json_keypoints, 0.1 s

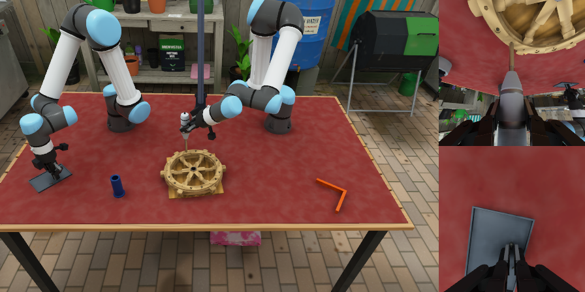R 461 -614 29, -1 0 -100, 51 86 -1, 6. L 327 -55 194, -40 -65 -65, 85 -53 1, 37. Camera 1388 25 1001, -76 5 -65, 3 100 4
{"right": {"points": [462.1, -613.6, 148.6, 454.3, -625.4, 28.7, 467.7, -602.8, 28.5]}, "left": {"points": [374.9, 23.3, 271.6, 351.4, -69.9, 194.3, 303.0, -39.7, 193.6]}}

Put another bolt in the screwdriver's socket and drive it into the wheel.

{"right": {"points": [462.0, -613.8, 148.6, 453.7, -626.4, 28.7, 468.1, -602.2, 28.5]}, "left": {"points": [375.0, 23.5, 272.4, 347.4, -67.1, 195.1, 307.3, -42.1, 194.6]}}
